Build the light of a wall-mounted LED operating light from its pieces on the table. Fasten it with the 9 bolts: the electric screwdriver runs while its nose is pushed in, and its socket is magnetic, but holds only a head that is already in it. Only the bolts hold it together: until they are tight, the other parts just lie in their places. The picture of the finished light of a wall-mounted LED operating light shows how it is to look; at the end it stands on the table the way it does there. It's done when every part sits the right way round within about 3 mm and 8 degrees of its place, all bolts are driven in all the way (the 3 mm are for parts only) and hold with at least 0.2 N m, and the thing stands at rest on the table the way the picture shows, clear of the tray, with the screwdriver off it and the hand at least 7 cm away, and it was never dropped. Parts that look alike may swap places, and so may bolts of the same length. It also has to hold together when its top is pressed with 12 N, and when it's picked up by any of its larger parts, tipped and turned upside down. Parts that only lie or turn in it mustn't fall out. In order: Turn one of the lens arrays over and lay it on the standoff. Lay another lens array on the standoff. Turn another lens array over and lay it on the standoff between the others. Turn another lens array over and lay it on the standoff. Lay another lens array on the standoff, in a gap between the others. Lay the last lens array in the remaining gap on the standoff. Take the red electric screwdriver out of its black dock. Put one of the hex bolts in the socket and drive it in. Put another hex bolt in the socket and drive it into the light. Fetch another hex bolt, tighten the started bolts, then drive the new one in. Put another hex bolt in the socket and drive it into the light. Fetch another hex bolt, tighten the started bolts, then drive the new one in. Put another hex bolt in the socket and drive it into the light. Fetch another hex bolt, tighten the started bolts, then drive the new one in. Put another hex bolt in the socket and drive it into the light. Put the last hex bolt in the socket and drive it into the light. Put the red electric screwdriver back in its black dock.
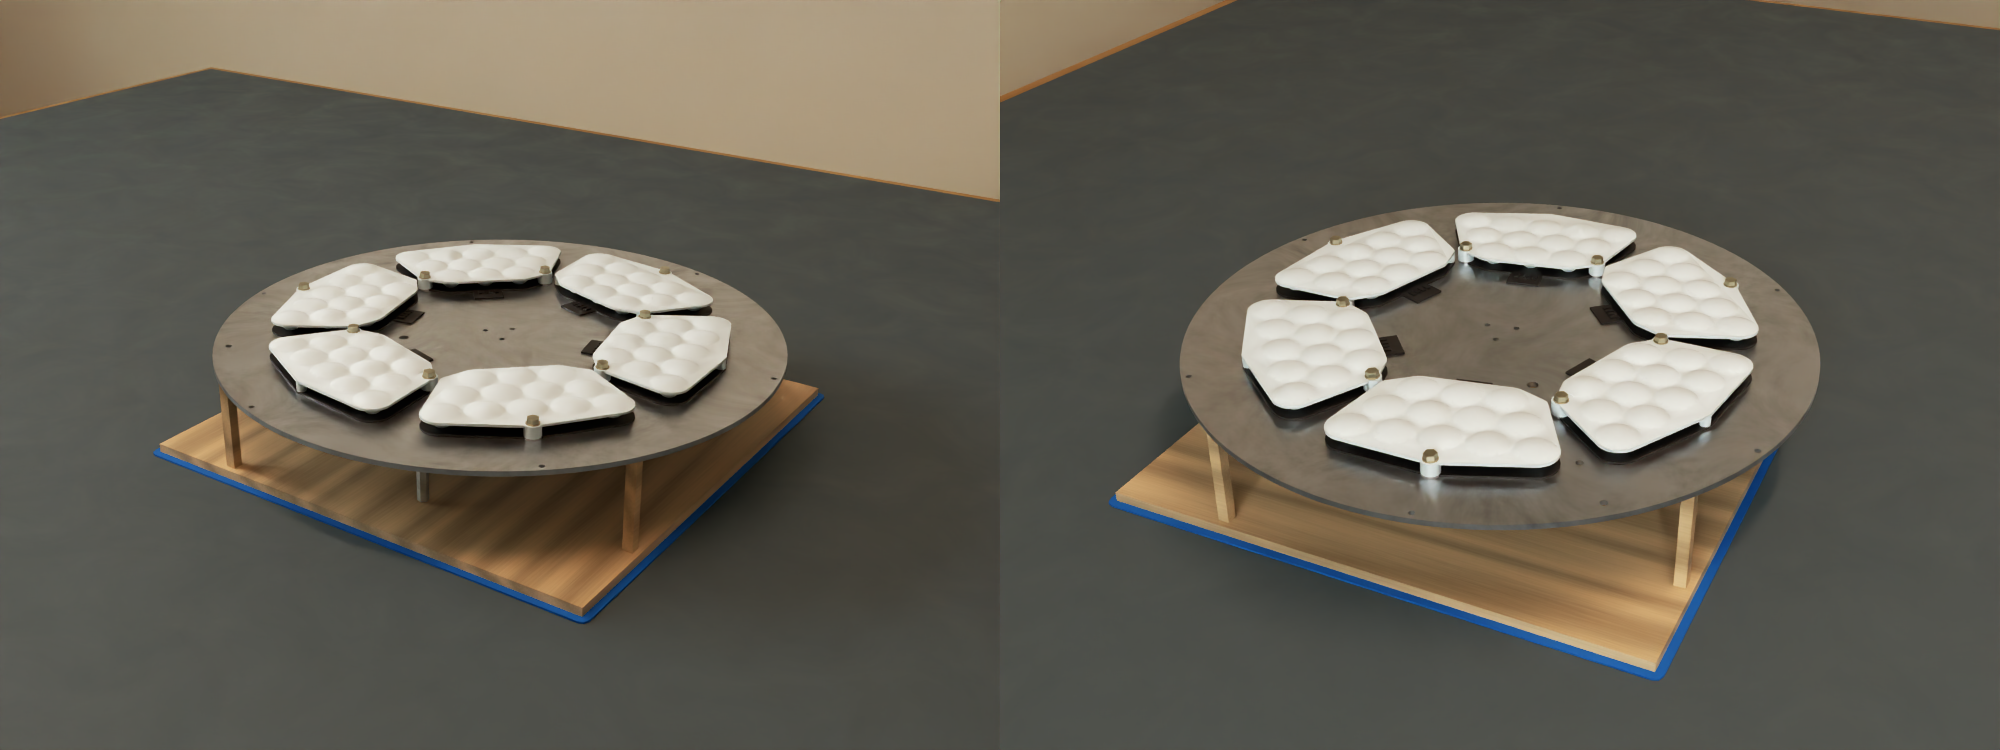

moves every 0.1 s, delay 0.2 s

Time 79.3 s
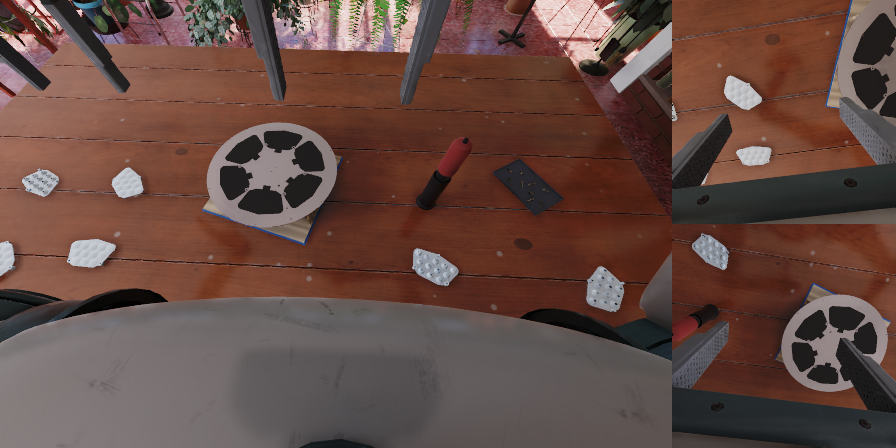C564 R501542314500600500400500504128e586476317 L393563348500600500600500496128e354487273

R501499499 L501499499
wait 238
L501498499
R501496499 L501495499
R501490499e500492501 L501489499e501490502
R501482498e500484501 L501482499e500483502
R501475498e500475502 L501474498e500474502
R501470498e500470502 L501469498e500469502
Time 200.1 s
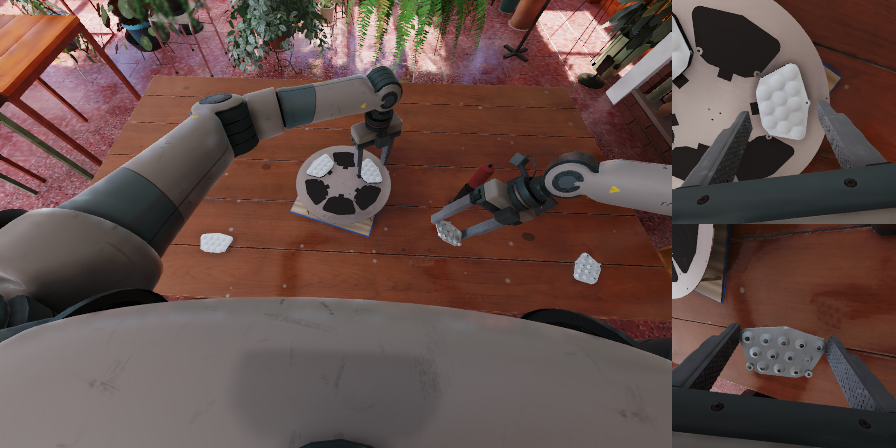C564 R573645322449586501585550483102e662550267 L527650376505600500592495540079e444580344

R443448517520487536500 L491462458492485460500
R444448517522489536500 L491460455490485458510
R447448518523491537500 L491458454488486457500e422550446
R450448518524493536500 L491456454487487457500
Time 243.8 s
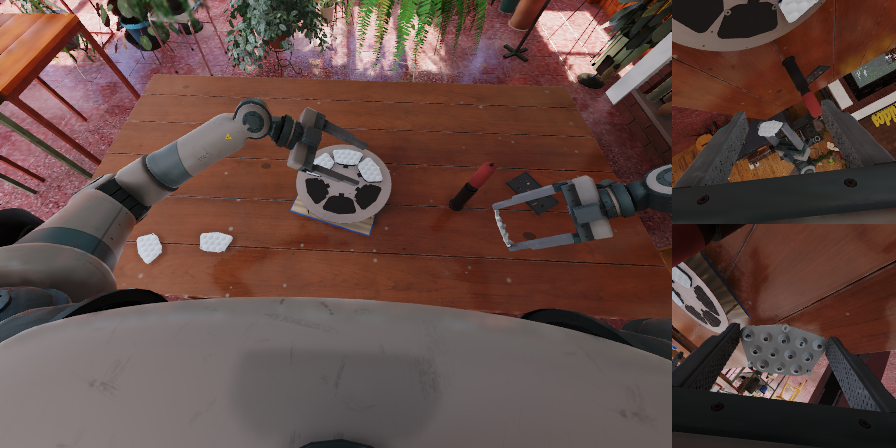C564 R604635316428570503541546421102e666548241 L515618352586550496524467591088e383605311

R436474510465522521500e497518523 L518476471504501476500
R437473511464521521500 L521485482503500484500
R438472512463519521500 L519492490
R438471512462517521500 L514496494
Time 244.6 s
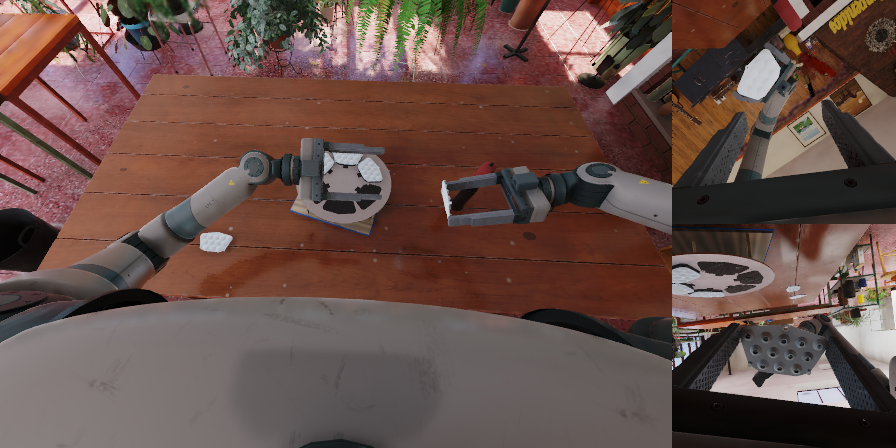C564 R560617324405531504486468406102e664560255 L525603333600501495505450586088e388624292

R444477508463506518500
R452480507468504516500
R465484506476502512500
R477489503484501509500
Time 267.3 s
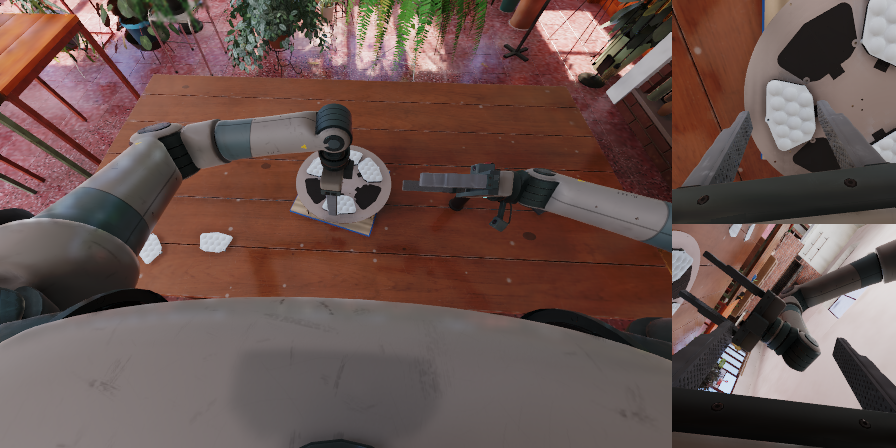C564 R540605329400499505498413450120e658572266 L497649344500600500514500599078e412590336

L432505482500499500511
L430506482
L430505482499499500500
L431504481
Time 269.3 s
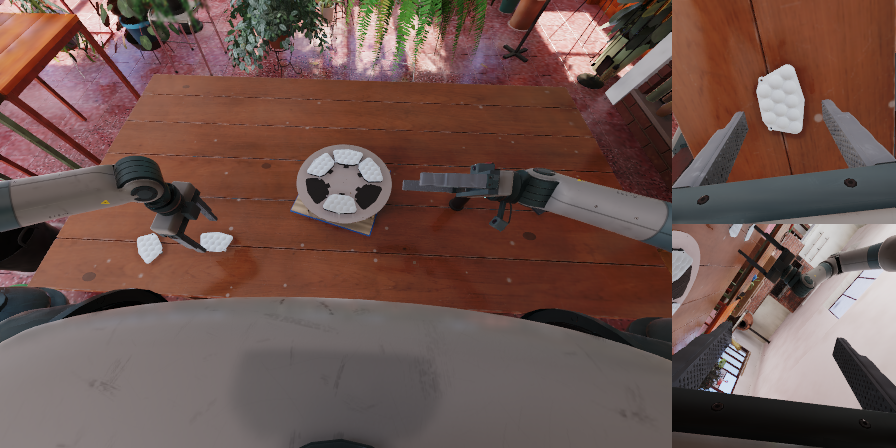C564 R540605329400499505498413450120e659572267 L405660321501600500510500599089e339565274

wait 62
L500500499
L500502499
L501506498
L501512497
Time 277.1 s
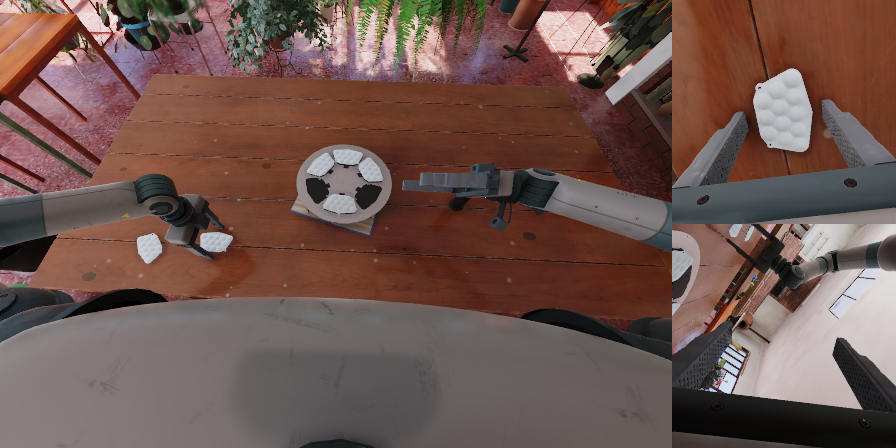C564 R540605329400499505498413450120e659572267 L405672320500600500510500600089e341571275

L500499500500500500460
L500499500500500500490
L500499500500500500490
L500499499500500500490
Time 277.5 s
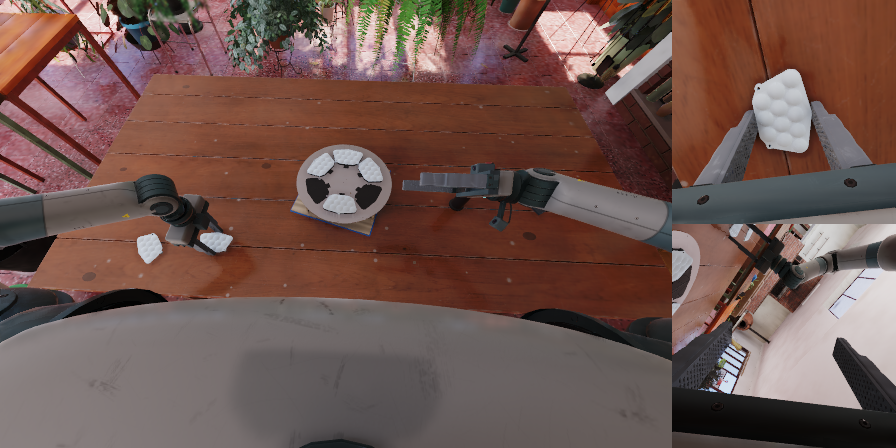C564 R540605329400499505498413450120e659572267 L405672320500600500510500600064e341571275

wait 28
L500497499
L500494499
L501487500
L502480501501499500500
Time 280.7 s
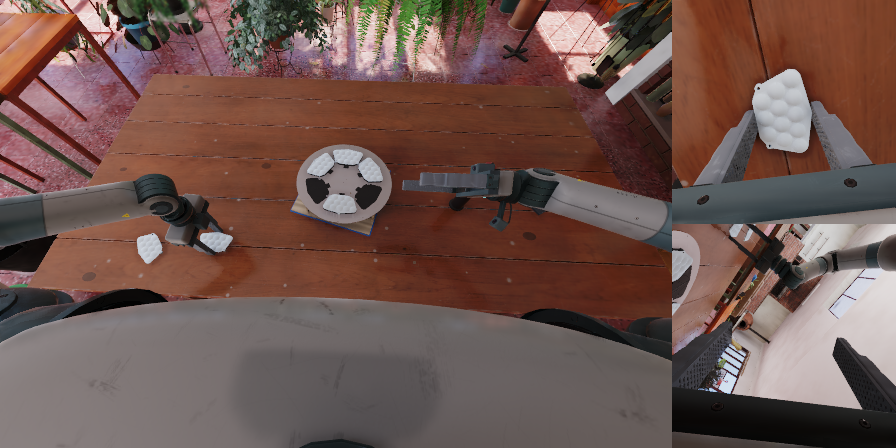C564 R540605329400499505498413450120e659572267 L405672320501600500510500600064e341571275

L508472504500494500500
L516466507500488500500e503495513
L527462513500480501500
L537461518500473501500
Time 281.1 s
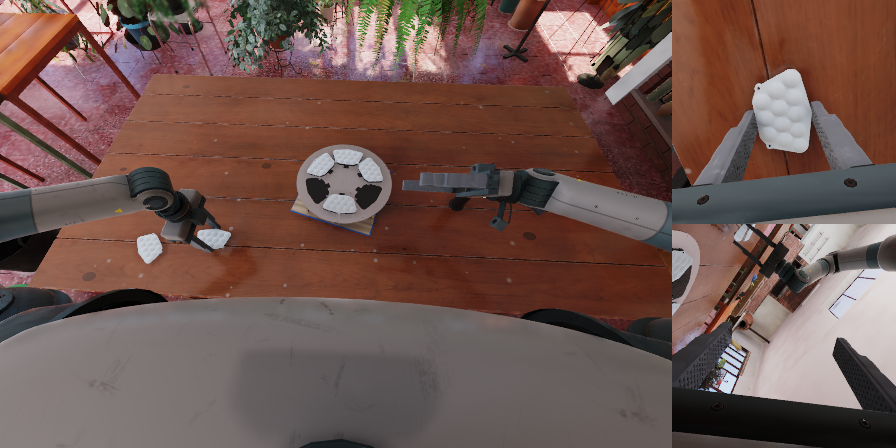C564 R540605329400499505498413450120e659572267 L407665321500600500506500600064e341569275

L544461522500467501500
L549463524500463500500
L552467525500461500500
L554471526500459501500
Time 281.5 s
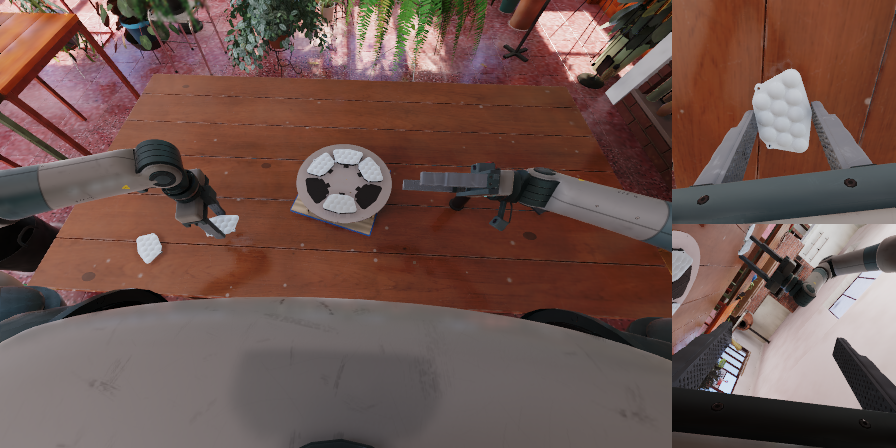C564 R540604329400499505498413450120e659572267 L418652327500600500476500597064e344570284

L556476528500458501500
L557482528501457501500
L559486529501456501500e554520552
L560489529501455501500
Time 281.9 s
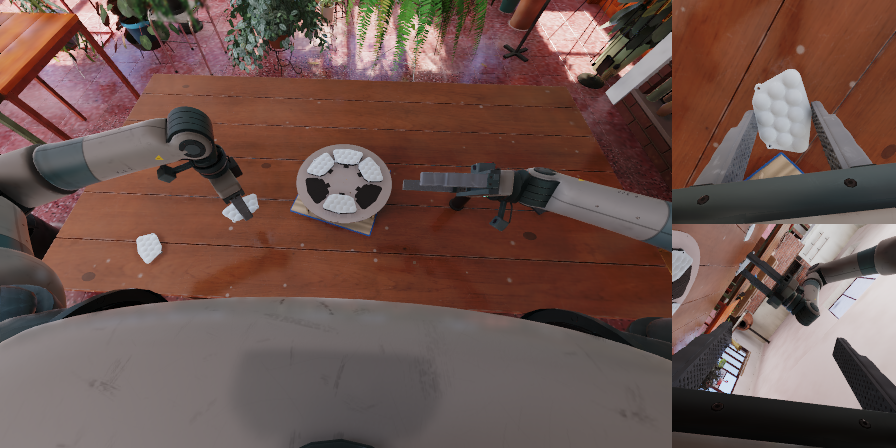C564 R540604329400499505498413450120e659572267 L434644335499600499440500580064e356577301

L561491530501455500500e558510548
L560496528501455500500e557505544
L559503528502456500500e555499541
L558510528502456501500e556499536
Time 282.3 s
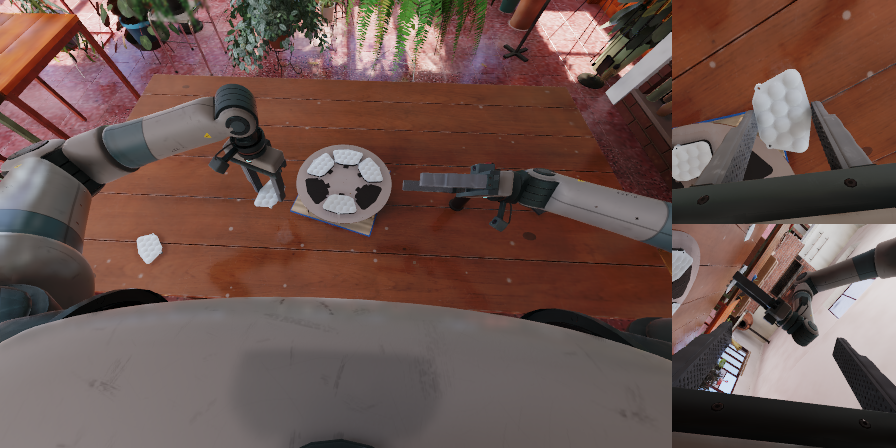C564 R540605329400499505498413450120e659572266 L455640346498600499406499535064e374584318

L555516527502458501500
L550520525502462500500
L539524520502470500500
L527526514502479499500
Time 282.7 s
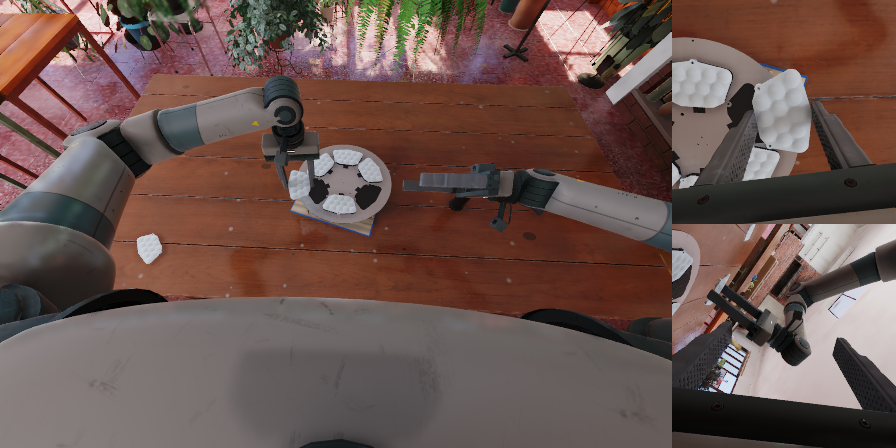C564 R540605329400499505498413450120e659572266 L472643354497600499400497492064e393584330

L515524508501488499500
L506519503501494499500
L501512500
hold
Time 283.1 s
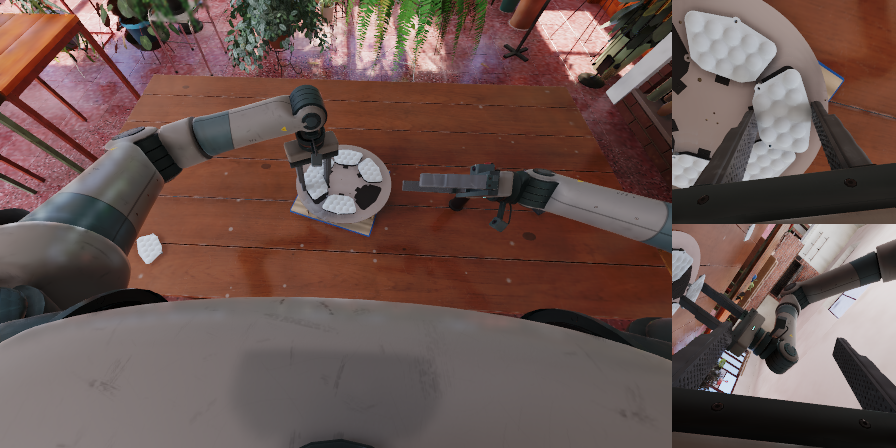C564 R540605329400499505498413450120e658572266 L483652360498600499407498463064e404590333

hold
hold
hold
hold
hold
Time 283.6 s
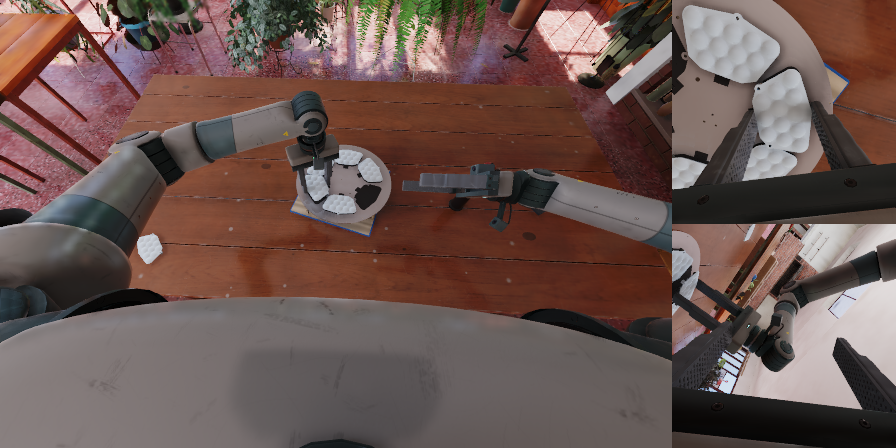C564 R540605329400499505498413450120e659572266 L484655360498600500407498462064e405592332

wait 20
L499500499
L499501499
L499503499501500500500
L499505499
L499506499
L499506499
L499504499
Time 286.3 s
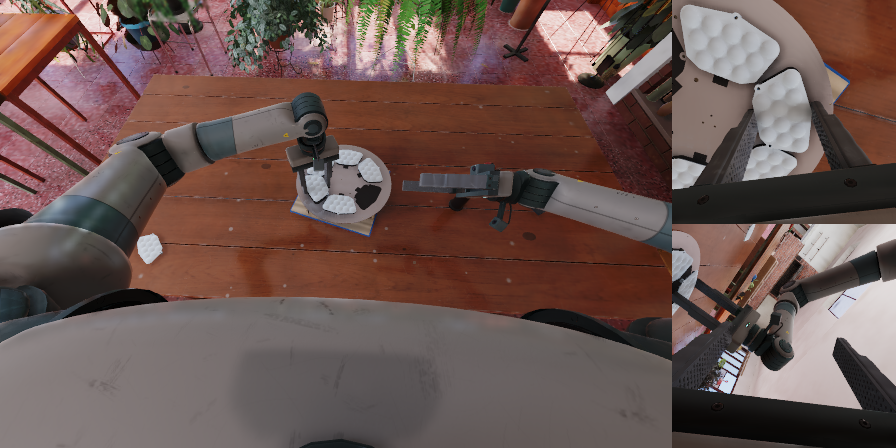C564 R540605329400499505498413450120e659572266 L484656360498600500407498462064e405593332

L500503499
hold
hold
hold
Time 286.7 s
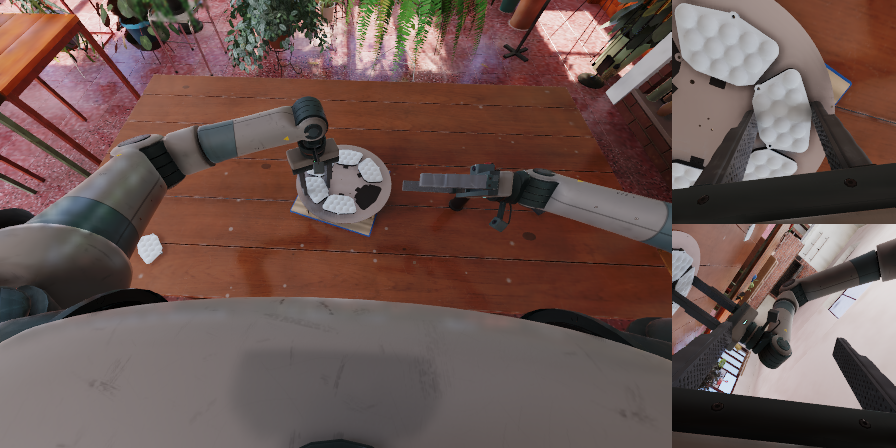C564 R540605329400499505498413450120e659572266 L484657360498600500407498462064e405593331

hold
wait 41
L499500500501500500514
hold
hold
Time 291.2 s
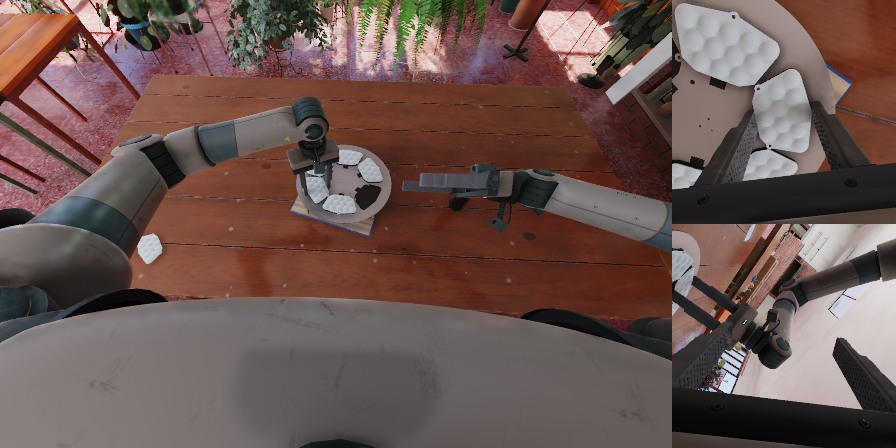C564 R540605329400499505498413450120e659572266 L484658360498600500407498462065e405593331

hold
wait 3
L499497499
L499493498
L498486498
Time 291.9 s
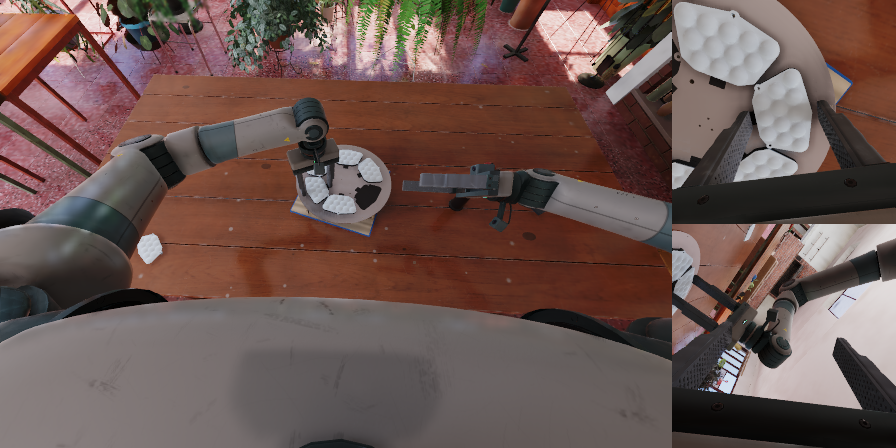C564 R540605329400499505498413450120e659572266 L484658360498600501407498462078e405594331

L496478498500502500500
L488474496499507500500
L478475492499514500500
L463482486499523500500
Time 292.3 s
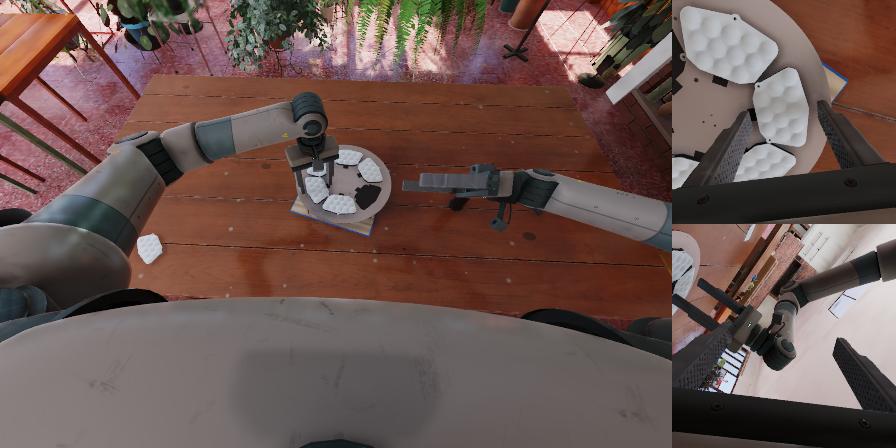C564 R540605329400499505498413450120e659572266 L483654360498600501407498463078e404592332

L449490481499532500500
L439497478499538500500
L434501477499541499510
L433502477498543500500
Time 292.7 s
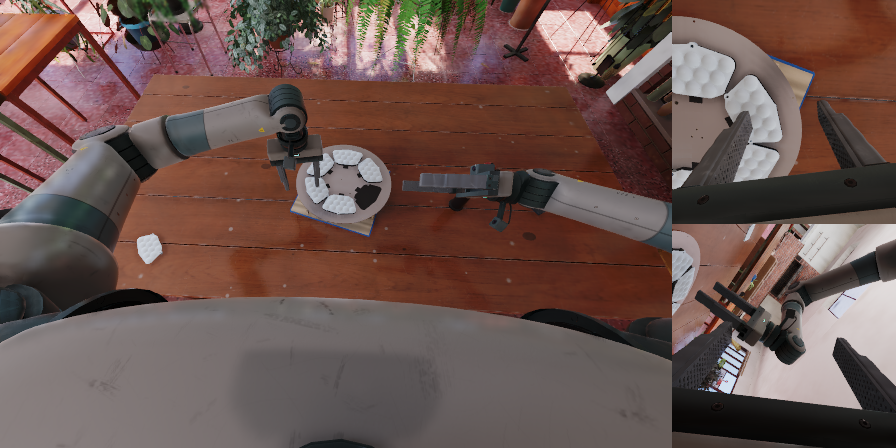C564 R540605329400499505498413450120e658572266 L471648356498600501401498489078e394587330

L434503477498543500500
L434503477498543500500e443475460
L433504477499543500500
L432503476499543500500
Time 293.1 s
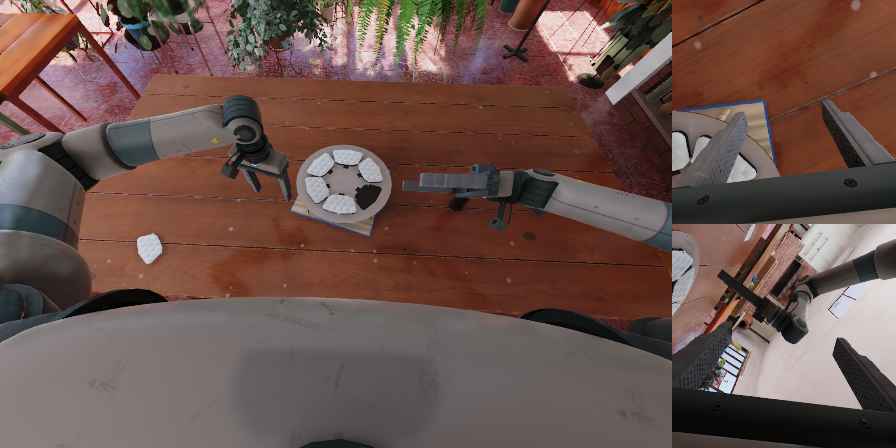C564 R540605329400499505498413450120e659572266 L453648349499600501405498531088e374581319

L431503474499544500500
L432503474499544500500
L432503475499544500500
L433504476499543500500
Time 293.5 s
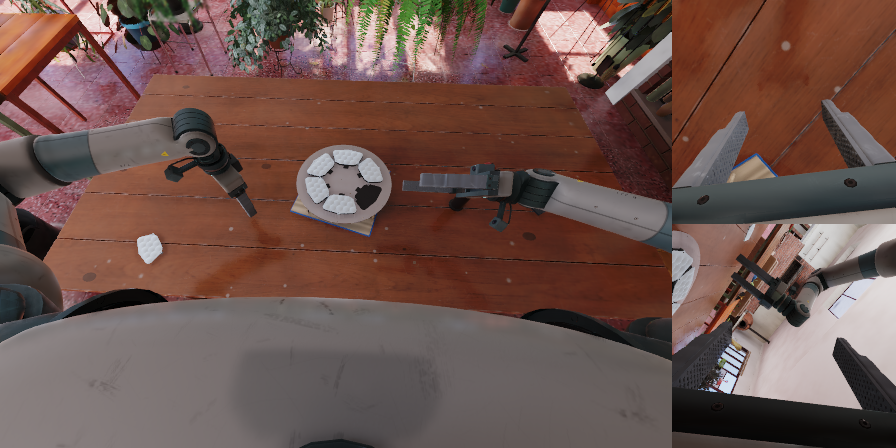C564 R540605329400499505498413450120e659572266 L428650341499600501435499576088e356572303

L432504475499543500500
L433504475499543500500
L433503476500544500500
L433502476500544500500
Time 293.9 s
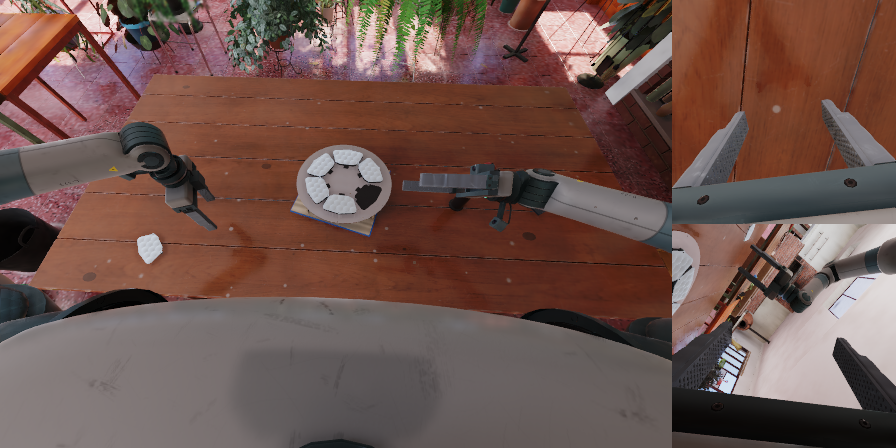C564 R540605329400499505498413450120e659572267 L409651334500600500473500596088e343564285

L433501476500544500500
L434500476499544500500
L434500477500543500500
L437503478500542500500
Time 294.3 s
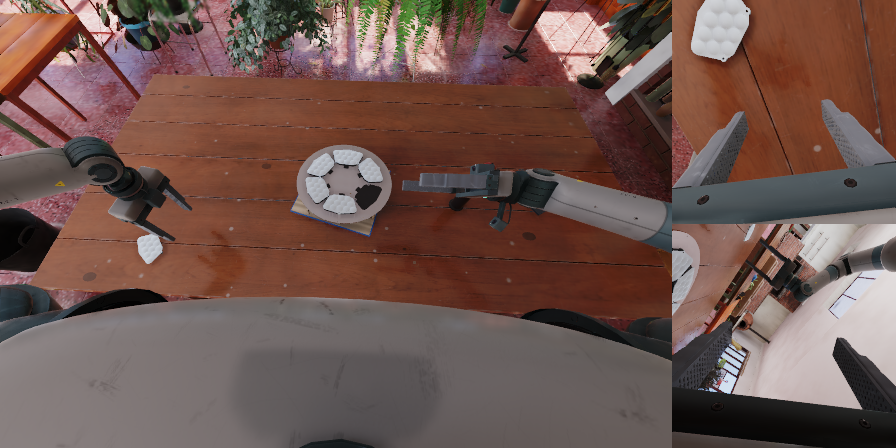C564 R540605329400499505498413450120e659572267 L384653326500600500528499596088e336554266

L440506479500539500500
L449512482500533501500
L460516486500525501500
L475518491500516501500
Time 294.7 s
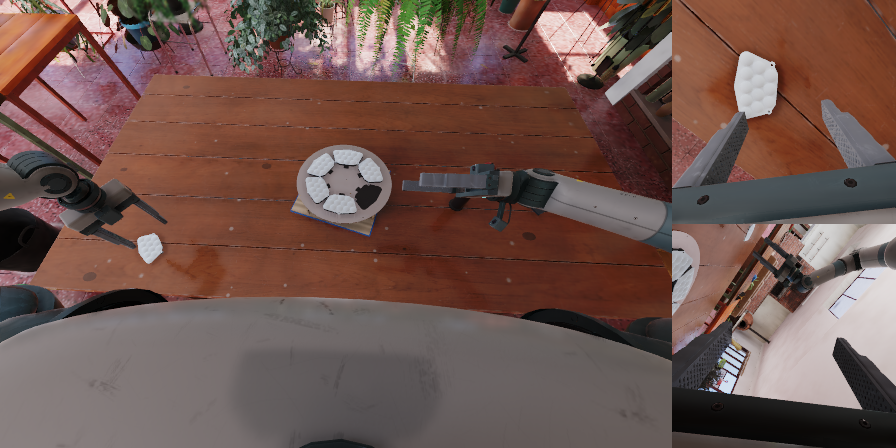C564 R540605329400499505498413450120e659572267 L364654319501600500568499573088e333546252

L487517495
L496512498
L499506499500501500500
hold
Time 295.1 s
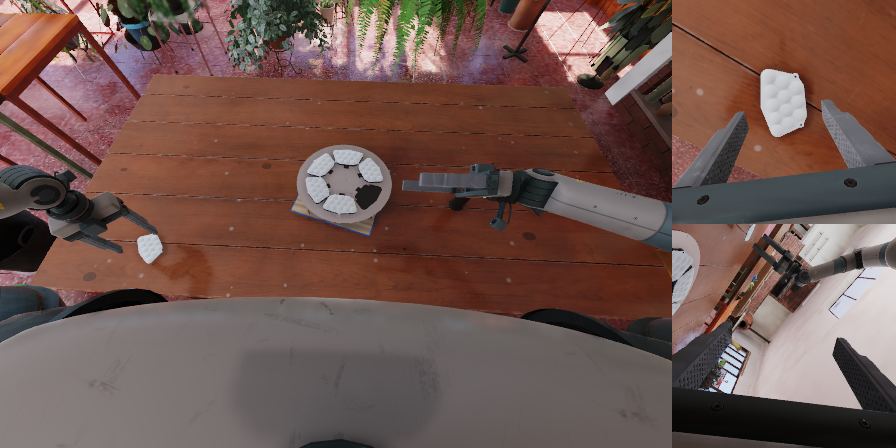C564 R540605329400500505498413450120e659572267 L355660316500600500580500560088e333544249

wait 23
L501500499
L501503499
L501508498
L501514498
